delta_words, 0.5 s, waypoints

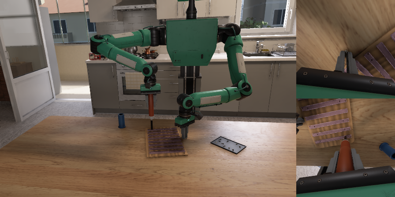R -1 434 1175, 0 100 2, -100 0 -4, 29. L 180 594 1084, 0 100 0, -78 0 -62, 6. Base. Camera 606, -1 32 95, 100 4 0

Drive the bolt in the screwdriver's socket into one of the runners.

R left 1 down 4 tipaway 0 close 29 L down 2 tipaway 0 open 2 B500500500
